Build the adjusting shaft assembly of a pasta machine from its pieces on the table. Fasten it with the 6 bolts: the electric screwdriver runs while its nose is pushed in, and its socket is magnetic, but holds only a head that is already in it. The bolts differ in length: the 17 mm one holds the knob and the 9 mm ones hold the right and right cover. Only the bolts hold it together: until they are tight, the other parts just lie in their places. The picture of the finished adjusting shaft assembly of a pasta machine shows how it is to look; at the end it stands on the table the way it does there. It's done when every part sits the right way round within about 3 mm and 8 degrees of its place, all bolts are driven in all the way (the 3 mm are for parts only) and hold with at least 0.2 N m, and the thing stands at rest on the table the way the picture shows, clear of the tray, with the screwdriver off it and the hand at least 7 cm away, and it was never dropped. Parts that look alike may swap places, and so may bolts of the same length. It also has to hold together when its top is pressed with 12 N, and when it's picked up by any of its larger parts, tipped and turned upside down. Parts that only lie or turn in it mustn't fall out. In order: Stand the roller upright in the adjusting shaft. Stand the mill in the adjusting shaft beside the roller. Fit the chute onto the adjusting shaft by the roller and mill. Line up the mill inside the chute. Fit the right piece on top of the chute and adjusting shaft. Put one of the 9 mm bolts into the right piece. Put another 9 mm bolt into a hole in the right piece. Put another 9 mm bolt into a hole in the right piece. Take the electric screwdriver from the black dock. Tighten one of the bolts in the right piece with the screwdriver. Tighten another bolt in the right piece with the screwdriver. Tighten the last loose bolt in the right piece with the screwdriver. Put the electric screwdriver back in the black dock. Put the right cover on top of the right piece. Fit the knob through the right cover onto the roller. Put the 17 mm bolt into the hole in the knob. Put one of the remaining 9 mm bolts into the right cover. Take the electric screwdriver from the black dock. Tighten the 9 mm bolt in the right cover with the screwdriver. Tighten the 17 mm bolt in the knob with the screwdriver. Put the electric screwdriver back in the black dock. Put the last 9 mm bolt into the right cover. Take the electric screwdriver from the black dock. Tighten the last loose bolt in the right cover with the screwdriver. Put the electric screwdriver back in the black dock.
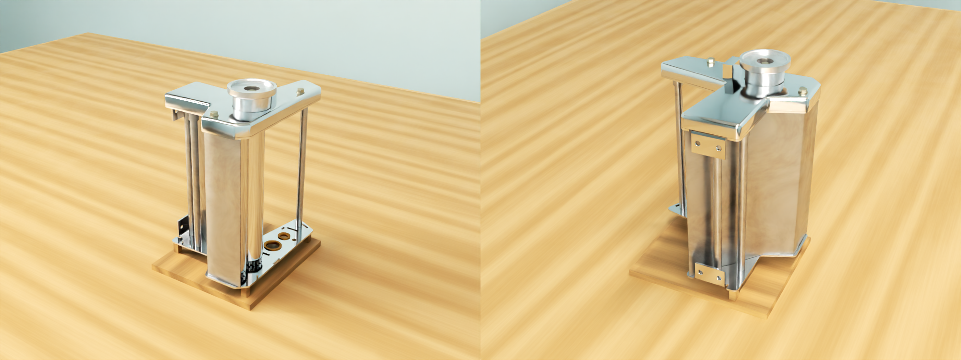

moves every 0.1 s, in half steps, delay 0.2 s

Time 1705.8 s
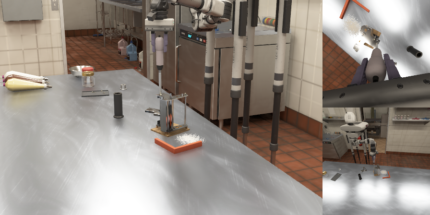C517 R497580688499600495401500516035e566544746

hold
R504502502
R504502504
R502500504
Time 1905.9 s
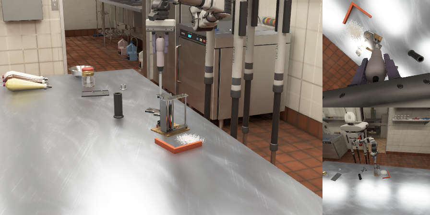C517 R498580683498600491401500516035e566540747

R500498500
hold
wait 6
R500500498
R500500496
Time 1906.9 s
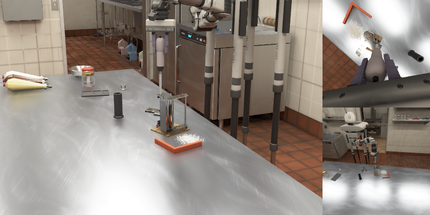C517 R498580683498600491401500516035e566540747

R502500498
R502502500
R502502502
R500500504
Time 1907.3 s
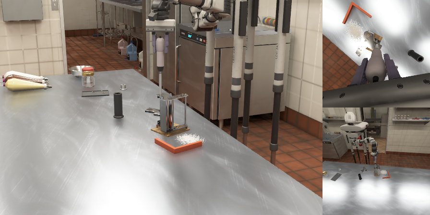C517 R498580683498600491401499516035e565540747

hold
R498500500
hold
R498500498
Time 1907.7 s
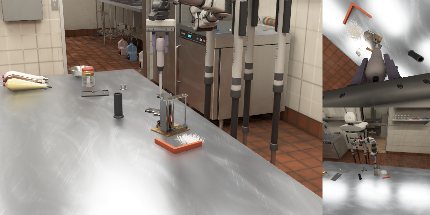C517 R498580683498600490401499516035e566540747

R500500498
R502500498
hold
hold
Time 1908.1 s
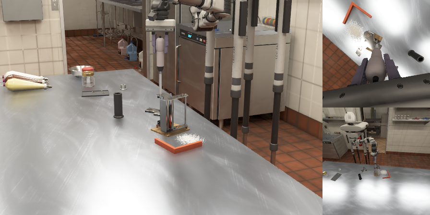C517 R498580683498600491401500516035e565540747

R500500500
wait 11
R502500500
R504500500
R502500502
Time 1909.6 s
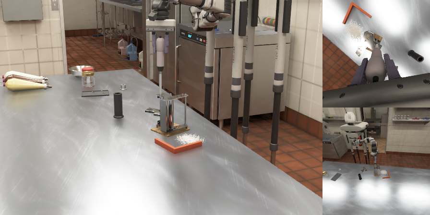C517 R498580683498600491401499516035e566540747

R500500504
R498500502
R496500500
R496500498
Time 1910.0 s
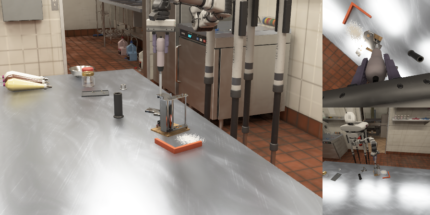C517 R498580684498600490401499516035e567540747

R498500496
R500500496
R502500498
R502500500
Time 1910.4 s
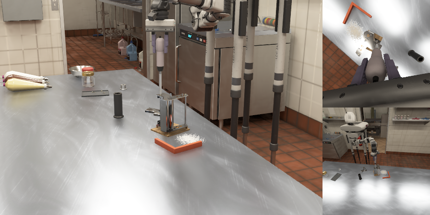C517 R498580683499600491401500516035e565540747

R502500502
hold
hold
hold
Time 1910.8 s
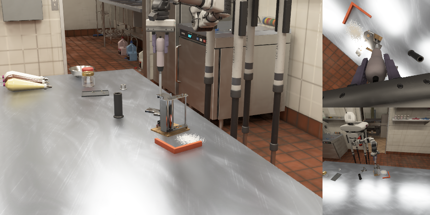C517 R498580683498600491401499516035e566540747

hold
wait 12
R498500500500496498500
R492500502498484494500
R486500506496474490500
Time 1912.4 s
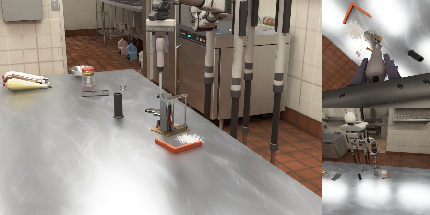C517 R498580683498600491401499516035e566540747

R484502509494468490500
R486502508494468490500
R486502506494468492500
R486502506492468492500
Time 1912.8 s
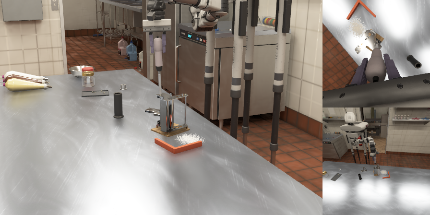C517 R495580685506599488400506496035e561538747

R488500506492468494500
R492500504494468496500
R496500502494468500500
R498500502496468500500
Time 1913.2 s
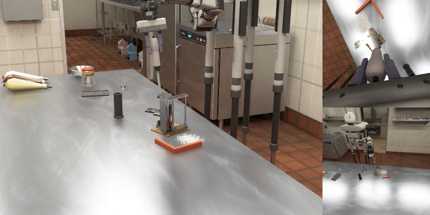C517 R493580686514598485404510474035e557537747

R500500500496468502500
R500500500496468502500
R502502500496468502500
R500500500496468502500
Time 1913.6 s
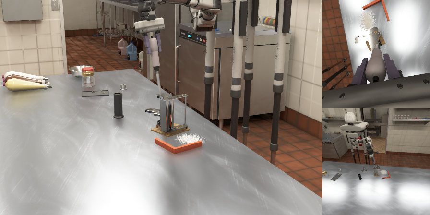C517 R492580686517597486413508452035e554536747

R500500500496468502500
R500500500494468502500
R500500502496468502500
R500500502496476502500
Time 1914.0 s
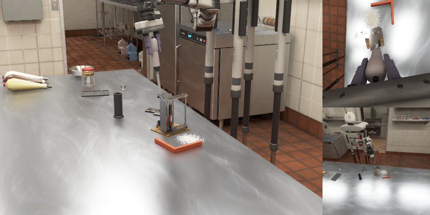C517 R493581686519597487427505432035e553536747

R500502500500500500500
R500504500504522500500
R502504500506532500500
R502502498506534500500
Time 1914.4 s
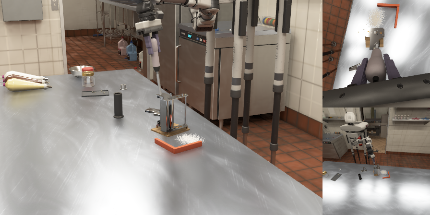C517 R492581686520597487437503422035e552536747

R504502498506534502500
R506502496506532502500
R506502496506532504500
R508502496506534504500
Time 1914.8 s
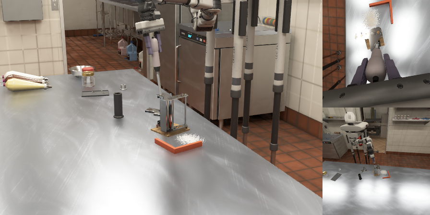C517 R493581686517598486421506439035e555536747

R506502496506534504500
R506502496506532504500
R506502496506532504500
R508502496504534504500
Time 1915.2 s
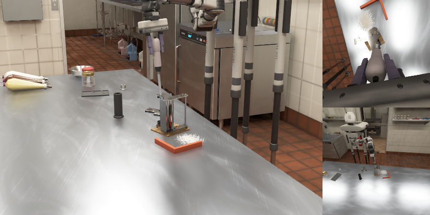C517 R495581685512598487408506461035e558537747

R508502496504534504500
R508502496504532504500
R506502496504532504500
R506502496504534504500
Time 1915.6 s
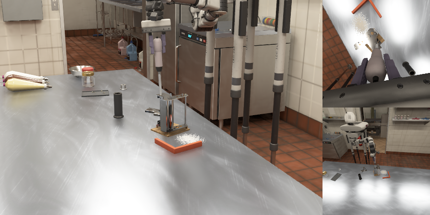C517 R496580684506599488401504484035e562538747

R508502496504534506500
R506500498502528506500
R502500498502516502500
hold
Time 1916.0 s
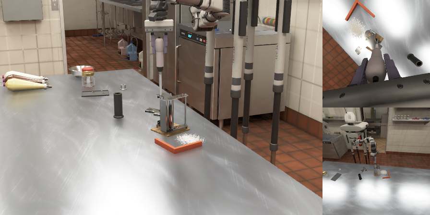C517 R498580683500600490400501509035e565540747

R500500500
hold
R500500500500500502500
hold
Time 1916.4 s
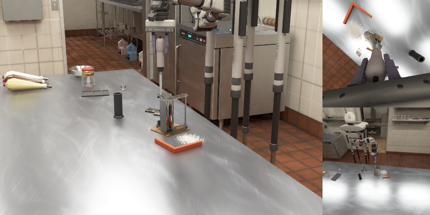C517 R498580683499600491401501516035e565540747

hold
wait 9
R500504500
R500506500
R500508500
